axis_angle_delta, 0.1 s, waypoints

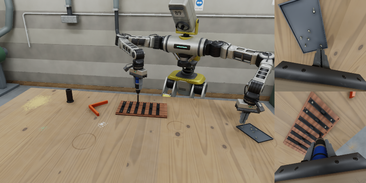R 466 -144 132, -1 0 -100, -26 -97 0, 32. L 391 468 36, -5 -10 -99, 38 -92 7, 2. Base. Camera 1491 454 623, -79 -46 -40, -51 86 1

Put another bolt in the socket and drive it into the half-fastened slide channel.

right position: 0.0 0.0 -0.6; rotation: 0.64 -0.77 0.01 0.4; gripper: 2.2
left position: 1.7 -7.8 1.4; rotation: -0.50 -0.06 -0.86 23.5; gripper: 0.1
base: 0.0 0.0 0.0
